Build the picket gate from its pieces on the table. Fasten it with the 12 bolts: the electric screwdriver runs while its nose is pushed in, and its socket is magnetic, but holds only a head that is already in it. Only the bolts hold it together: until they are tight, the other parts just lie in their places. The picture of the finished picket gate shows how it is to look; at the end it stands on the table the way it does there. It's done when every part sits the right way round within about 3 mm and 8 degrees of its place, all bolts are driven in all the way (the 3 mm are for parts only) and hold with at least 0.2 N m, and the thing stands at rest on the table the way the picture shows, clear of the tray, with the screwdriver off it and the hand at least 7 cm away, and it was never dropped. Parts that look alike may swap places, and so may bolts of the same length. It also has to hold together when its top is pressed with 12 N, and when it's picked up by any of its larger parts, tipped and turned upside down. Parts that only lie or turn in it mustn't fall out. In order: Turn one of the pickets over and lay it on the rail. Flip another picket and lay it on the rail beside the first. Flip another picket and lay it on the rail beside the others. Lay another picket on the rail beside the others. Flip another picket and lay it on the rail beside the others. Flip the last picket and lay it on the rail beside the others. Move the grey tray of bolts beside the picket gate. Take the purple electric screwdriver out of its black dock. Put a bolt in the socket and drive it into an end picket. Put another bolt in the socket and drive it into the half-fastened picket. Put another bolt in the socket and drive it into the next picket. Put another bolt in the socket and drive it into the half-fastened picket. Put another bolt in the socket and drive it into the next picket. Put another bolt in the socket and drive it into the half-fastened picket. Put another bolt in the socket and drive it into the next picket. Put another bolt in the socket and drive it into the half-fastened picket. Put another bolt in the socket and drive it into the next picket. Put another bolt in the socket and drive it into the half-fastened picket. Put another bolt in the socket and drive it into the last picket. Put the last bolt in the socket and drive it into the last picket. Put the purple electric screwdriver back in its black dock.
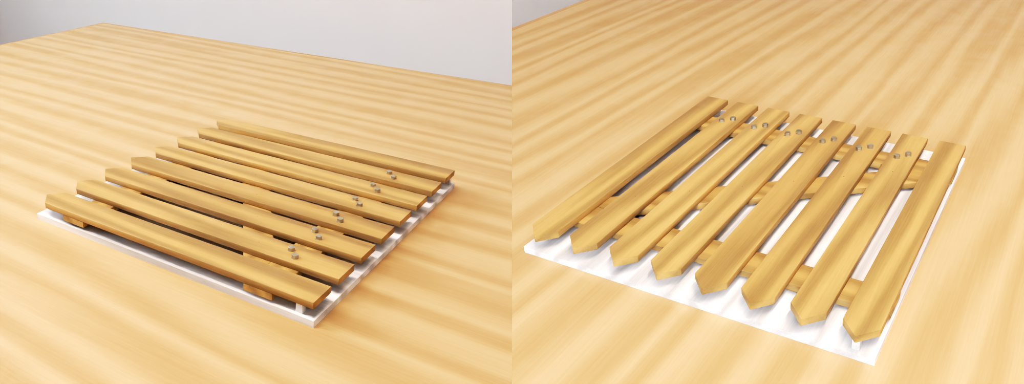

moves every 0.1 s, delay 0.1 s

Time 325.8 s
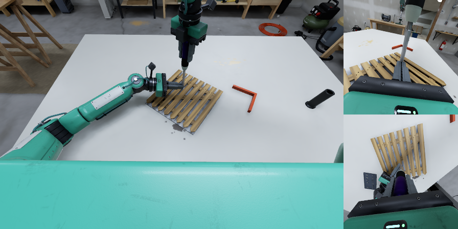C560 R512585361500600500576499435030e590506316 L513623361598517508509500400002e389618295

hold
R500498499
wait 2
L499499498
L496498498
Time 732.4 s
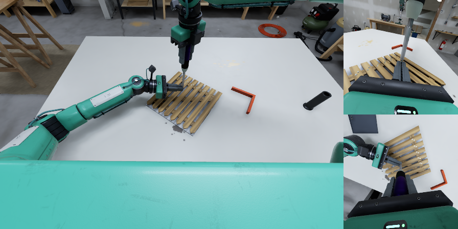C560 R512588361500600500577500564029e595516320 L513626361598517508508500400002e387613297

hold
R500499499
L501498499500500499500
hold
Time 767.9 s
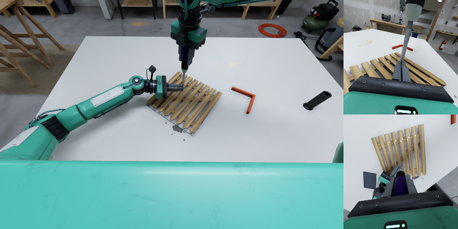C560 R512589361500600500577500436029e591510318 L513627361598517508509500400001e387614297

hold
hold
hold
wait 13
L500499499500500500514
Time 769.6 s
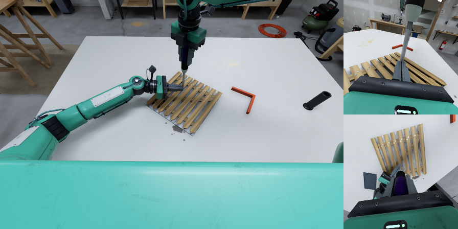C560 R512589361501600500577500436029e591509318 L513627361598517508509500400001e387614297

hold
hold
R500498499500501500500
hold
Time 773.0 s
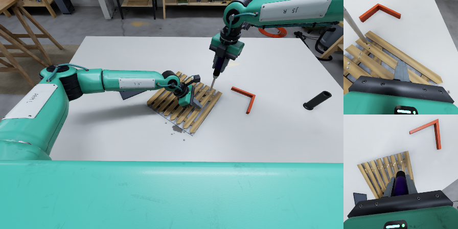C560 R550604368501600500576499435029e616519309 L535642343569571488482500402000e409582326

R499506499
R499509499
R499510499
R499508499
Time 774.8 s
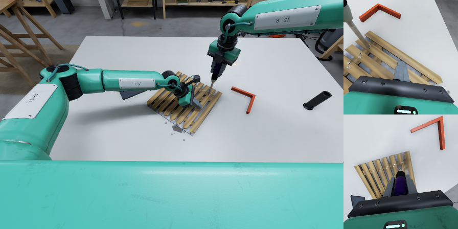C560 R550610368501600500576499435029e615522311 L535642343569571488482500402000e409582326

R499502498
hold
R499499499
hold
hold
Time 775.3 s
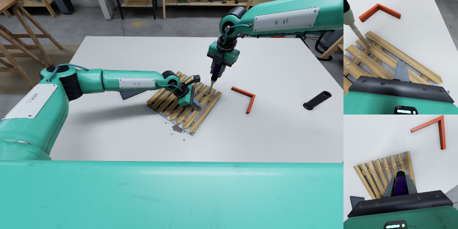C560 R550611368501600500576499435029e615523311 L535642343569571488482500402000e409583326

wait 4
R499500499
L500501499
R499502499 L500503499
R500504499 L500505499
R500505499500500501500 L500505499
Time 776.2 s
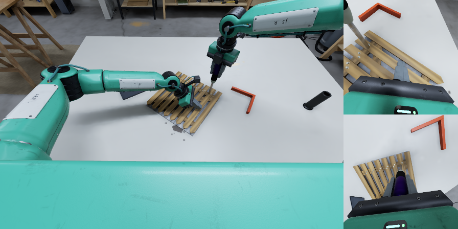C560 R550612368501600500576499435029e615523312 L535643344569571488482500402000e410583326

R499505499 L499504500
R499505499 L499503500
R499505499 L499502499
R499505499 L500501498
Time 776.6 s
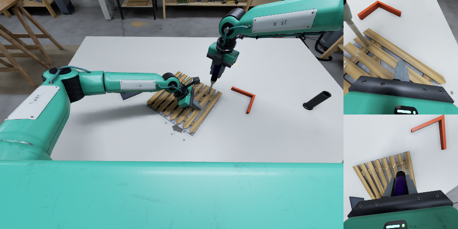C560 R550612369501600500576499435029e615523312 L535645344569571488482500402000e410584326

hold
L500500499
hold
hold
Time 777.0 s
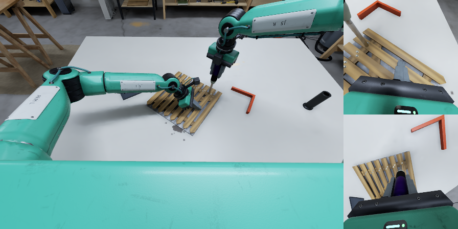C560 R550613369501600500576499435029e615523312 L535645344569571488482500402000e410585326

hold
R499505499
hold
hold
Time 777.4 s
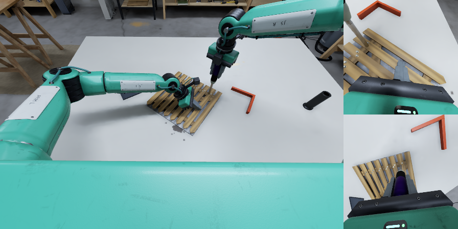C560 R550613369501600500576499435029e615523312 L535645344569571488482500402000e410585326

R499505499
hold
hold
hold
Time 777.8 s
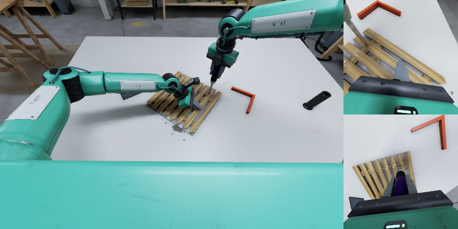C560 R550613369501600500576499435029e615523312 L535645344569571488482500402000e410585326

R499505499
hold
R500505498
hold
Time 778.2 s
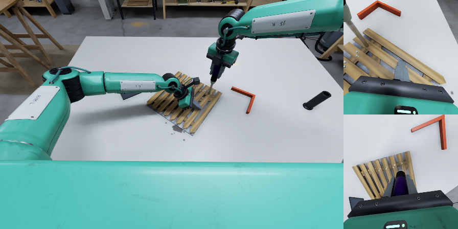C560 R550613369502600500576499435029e615524313 L535645344569571488482500402000e410585326

hold
R499505499
hold
hold
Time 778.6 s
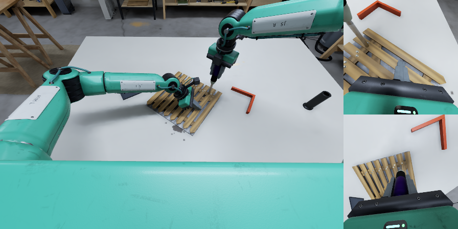C560 R550613369501600500576499435029e615524312 L535645344569571488482500402000e410585326

hold
hold
R499505498
hold
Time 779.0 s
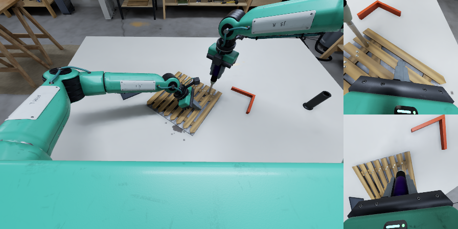C560 R550613369501600500576499435029e615524312 L535645344569571488482500402000e410585326

R499505499
hold
R499505499
hold
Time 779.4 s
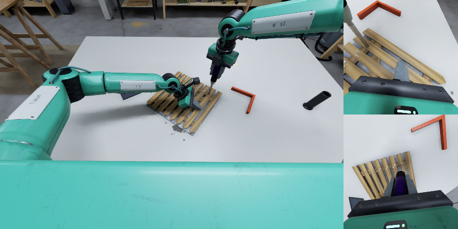C560 R550613369501600500576499435029e615524312 L535645344569571488482500402000e410585326

hold
R499505499
hold
hold
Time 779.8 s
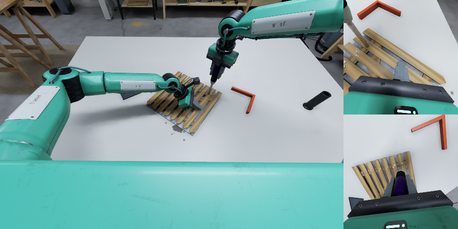C560 R550613369501600500576499435029e615524312 L535645344569571488482500402000e410585326

hold
hold
hold
hold
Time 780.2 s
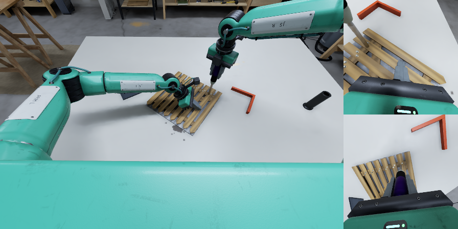C560 R550614369501600500576499435029e615524313 L535645344569571488482500402000e410585326

hold
hold
hold
hold
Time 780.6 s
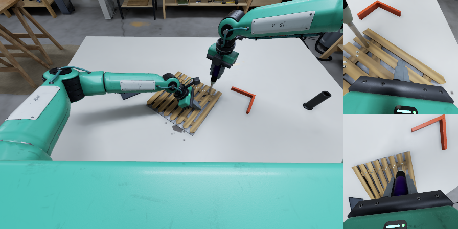C560 R550614369501600500576499435029e615524313 L535645344569571488482500402000e410585326

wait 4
R499504499500499501500
R499503499500498501500
R499502499500497501500
R499499499500496501500
R499498499500496501500
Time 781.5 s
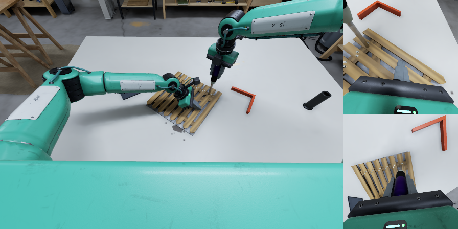C560 R550613369501600500578499437029e615524312 L535645344569571488482500402000e410585326

R499497499500497501500
R499495498500498501500
R499491498
R499486498
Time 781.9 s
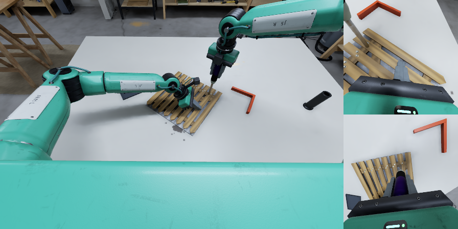C560 R550612368501600500580499440029e615524312 L535645343569571488482500402000e410584325

R499484499
R499488499
R499493499
hold
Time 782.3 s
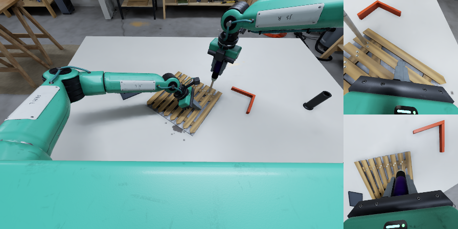C560 R550608368500600500581500441029e616522311 L535645343569571488482500402000e410584326

hold
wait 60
R500496499 L500498499
R500492500 L499494499
R504487499e500494497 L495488498500500500540
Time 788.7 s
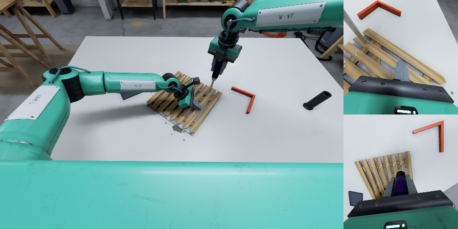C560 R550607368500600500580499441029e616522310 L535645343569571488482500402000e410584325

R511483498 L488482498499499500540e489488500
R523482497 L477479498497497500540
R536483495500499500500 L465479497496496501540
R547488494 L455482495495495501536
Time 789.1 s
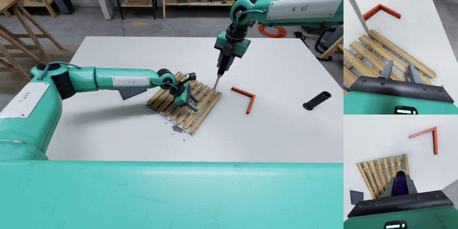C560 R557601368500600500581500441029e620519307 L529639343570571488485498401054e405580325

R553491494500499500500 L450483494495495501500
R555493493500498499500 L446485493494495501500
R555492492e531517472 L445485493494494502500
R556491491500499500500 L444485493494494503500
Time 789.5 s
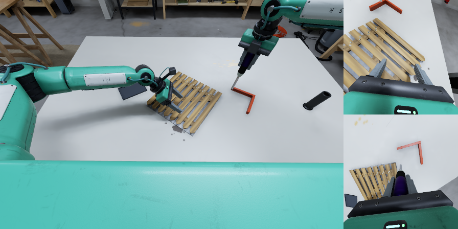C560 R579598365500600500582500443029e633522295 L507632341569571488493490401080e386575317

R558491491500499500500 L446485493495494505500e461481474
R558490492 L445485493495494508500
R557491492500499499500 L444484493496494510500
R556492492500498499500 L442485494496494510500
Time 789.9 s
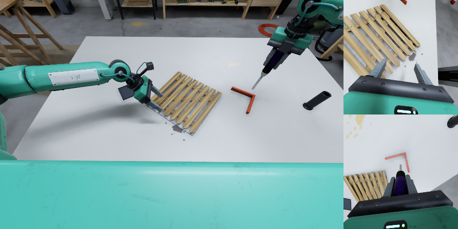C560 R603595362500600500583500444029e645528282 L484626338564576489504483402080e368568306

R555492492 L442485494496494510500
R555491492500499500500 L443485494496493511500e474480470
R556491492500499500500 L444485494497493511500
R557492493500498499500 L444484494497493512500
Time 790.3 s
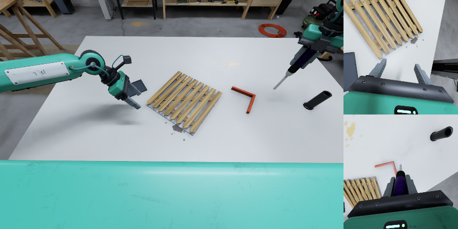C560 R627590359500600500584500446029e652532271 L461618336553584491516480404080e356558293

R556492494 L443483495498493513500
R554493493 L442485495499493515500e485485472
R554492493501499500500 L441486496499493517500
R555492493501498500500 L440487496500492519500
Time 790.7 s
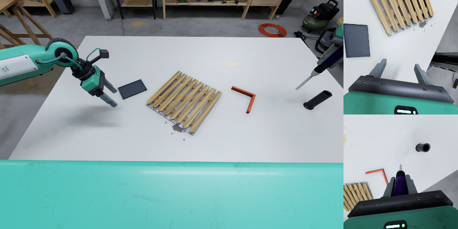C560 R651589357500600500585500447029e655538264 L437613334537593494530482406080e347554278

R556493493 L439488496501492520500
R553491494500499499500 L442486497502492519500
R548491494500499499500 L448487497502493517500
R538492495500499499500 L458489497501494514500
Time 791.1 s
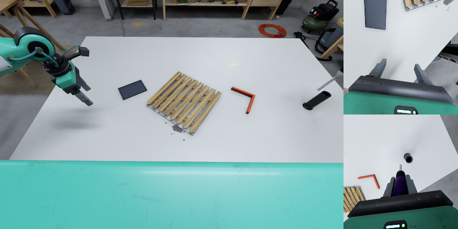C560 R674587354499600500586500449029e656539263 L413608333512599499544493411080e342551267

R526494497 L470492498501496510500
R513495500 L483496499501498506500
R504496500 L492499499500499503500
L497499499
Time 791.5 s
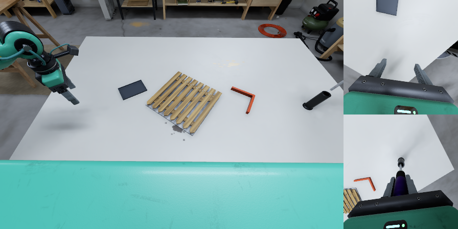C560 R684586354500600500586500449029e655539265 L403605332500600500549500413080e340551262

R499498499
hold
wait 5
R499499498
R499500498
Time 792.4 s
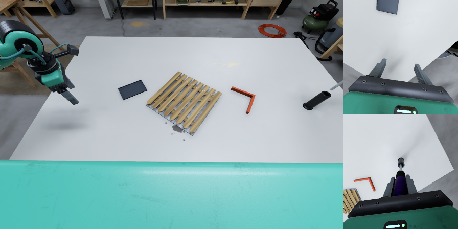C560 R684586354500600500586500449029e655538265 L402605332499600500550500413080e341550263

R498504498
R497509497
R498516496
R498521496
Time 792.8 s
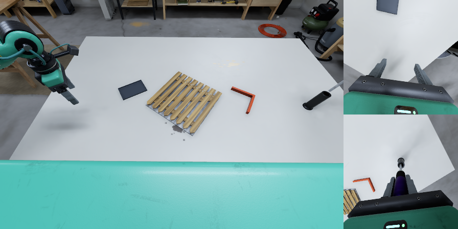C560 R684588353500600500586500449029e656540264 L402605332500600500550500413080e341550263

R499528497
R499532498e500506501
R499532498 Le501496501
R498528499
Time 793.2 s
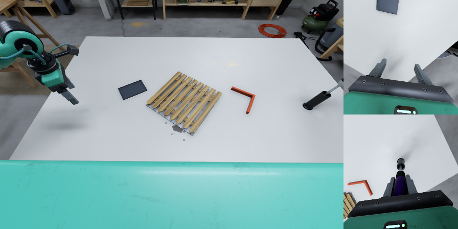C560 R684600352500600500586500449029e656542263 L402605332500600500550500413080e341550263

R498523498e500504503
R498517499 Le500500502
R499511500
R499508499
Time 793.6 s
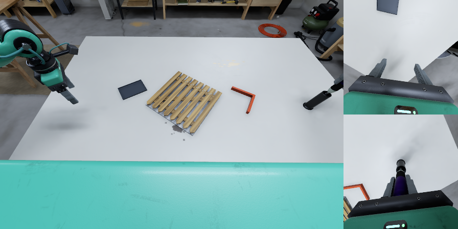C560 R683611352500600500586500449029e656545263 L402604332499600500550500413080e341549262

R499505500
R500504499
R500503499
R499502499
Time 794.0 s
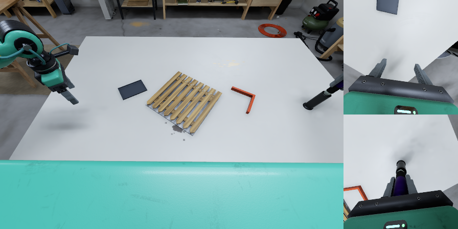C560 R683615353500600500586500449029e656546264 L402605332500600500550500413080e341549262

hold
R498500500
hold
hold
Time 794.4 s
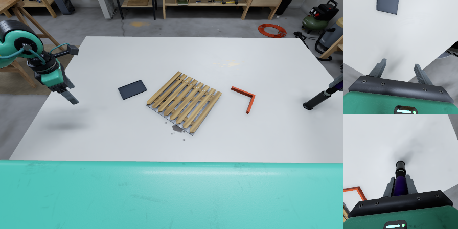C559 R684616353501600500586499449029e656546265 L402605332500600500550500413080e341549263

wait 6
R498499500501500501540
R498498500501500501540
R499498499501500500540
R500498498
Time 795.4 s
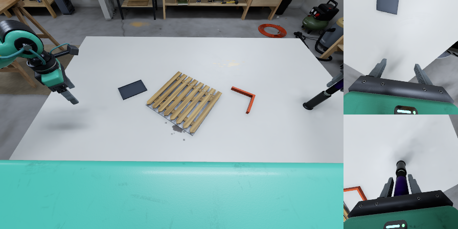C560 R683616353500600500586500449053e656546265 L402605332500600500550500413080e341549263

hold
hold
hold
hold
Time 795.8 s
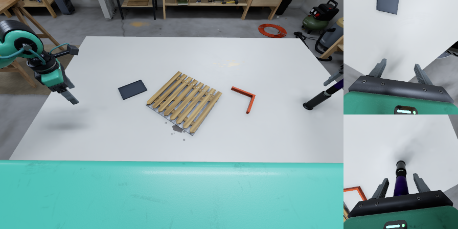C560 R684616353501600500586500449071e657546264 L403605332500600500550500413080e341549263

R499496499
R499493499
R499487500
R499479500
R499470499
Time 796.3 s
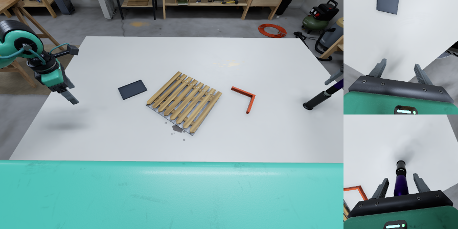C560 R683614353501600500586500449071e657545264 L402605332500600500550500413080e341549263

R500462499
R500458500
R499459500e497486505
R499466499
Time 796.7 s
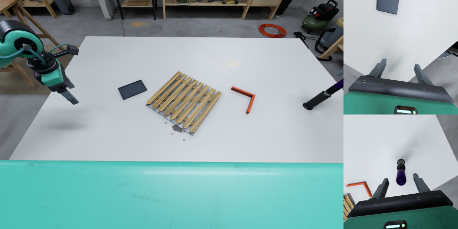C560 R684599353501600501586500449071e656543263 L403605332500600500550500413080e341549263

R499476498
R499486498
hold
hold
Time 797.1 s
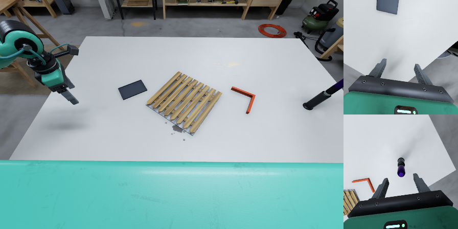C560 R684589353501600501586500449071e656539263 L403605332500600500550500413080e341549263

hold
hold
hold
hold
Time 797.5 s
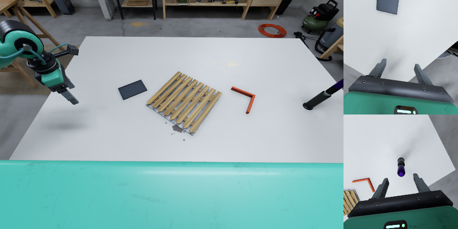C560 R683589353501600500586500449071e656539264 L403605332500600500550500413080e341549263

hold
hold
hold
hold
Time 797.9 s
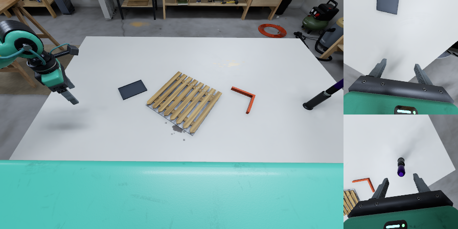C560 R683589353501600500586500449071e656539264 L403605332500600500550500413080e341549263

done
